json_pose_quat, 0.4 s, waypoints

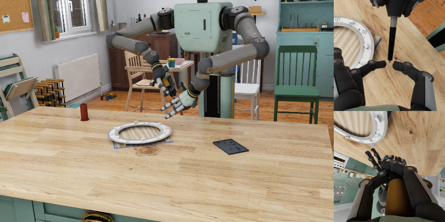R 489 48 179, 33 66 -67, -94 18 -29, 21, tips 0 -3 143, 23 -8 140, 0 36 147, -23 -9 141. L 500 120 96, -24 -65 -72, -94 35 0, 12, tips 0 16 129, 23 -101 130, 0 -14 131, -23 -99 133. Base. Camera 1987 1095 622, -78 -56 -28, -57 82 -4
{"right": {"position": [0.489, 0.048, 0.179], "rotation": [0.379, -0.624, 0.669, 0.140], "gripper": 0.021, "thumb": [0.000, -0.003, 0.143], "index": [0.023, -0.008, 0.140], "middle": [0.000, 0.036, 0.147], "ring": [-0.023, -0.009, 0.141]}, "left": {"position": [0.500, 0.120, 0.096], "rotation": [0.304, 0.530, -0.762, 0.213], "gripper": 0.012, "thumb": [0.000, 0.016, 0.129], "index": [0.023, -0.101, 0.130], "middle": [0.000, -0.014, 0.131], "ring": [-0.023, -0.099, 0.133]}, "base": [0.000, 0.000, 0.000]}

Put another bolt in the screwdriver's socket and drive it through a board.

{"right": {"position": [0.485, 0.036, 0.192], "rotation": [0.379, -0.628, 0.666, 0.139], "gripper": 0.006, "thumb": [0.000, 0.017, 0.130], "index": [0.023, -0.009, 0.140], "middle": [0.000, 0.009, 0.140]}, "left": {"position": [0.499, 0.120, 0.096], "rotation": [0.305, 0.530, -0.762, 0.214], "gripper": 0.013, "index": [0.023, -0.102, 0.130], "ring": [-0.023, -0.103, 0.129]}}
